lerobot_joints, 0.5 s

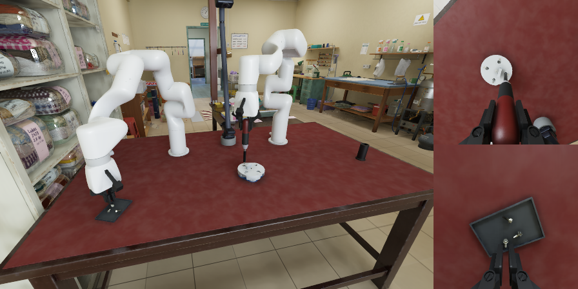R joints -29 23 -3 119 2 39 -76, 491 -603 52, 0 0 -100, 68 -74 0, 9. L joints 35 1 13 113 0 67 11, 378 -24 248, 0 1 -100, -60 -80 0, 31. Camera 1170 -324 527, -89 19 -41, 21 98 -2
{"right_j1.pos": -29.1, "right_j2.pos": 22.6, "right_j3.pos": -3.3, "right_j4.pos": 118.9, "right_j5.pos": 2.0, "right_j6.pos": 38.5, "right_j7.pos": -76.4, "right_grip.pos": 10, "left_j1.pos": 35.4, "left_j2.pos": 0.7, "left_j3.pos": 12.7, "left_j4.pos": 112.6, "left_j5.pos": -0.1, "left_j6.pos": 67.1, "left_j7.pos": 11.1, "left_grip.pos": 34}

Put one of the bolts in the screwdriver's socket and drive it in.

{"right_j1.pos": -29.1, "right_j2.pos": 22.5, "right_j3.pos": -3.3, "right_j4.pos": 119.0, "right_j5.pos": 2.0, "right_j6.pos": 38.5, "right_j7.pos": -76.4, "right_grip.pos": 11, "left_j1.pos": 35.4, "left_j2.pos": 0.7, "left_j3.pos": 12.7, "left_j4.pos": 113.4, "left_j5.pos": -0.1, "left_j6.pos": 66.3, "left_j7.pos": 11.2, "left_grip.pos": 0}
